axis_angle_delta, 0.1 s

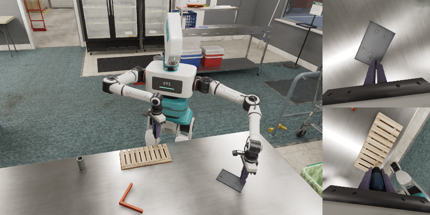R 365 0 147, 0 0 -100, -64 -77 0, 30. L 445 553 19, 0 0 -100, -97 -24 0, 6. Base. Camera 1360 302 1035, -80 -22 -55, -28 96 3

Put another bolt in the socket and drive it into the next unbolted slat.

right position: 0.0 0.0 0.0; gripper: 0.0
left position: 0.0 0.0 -0.1; rotation: -0.25 -0.91 -0.34 0.2; gripper: 0.0
base: 0.0 0.0 0.0
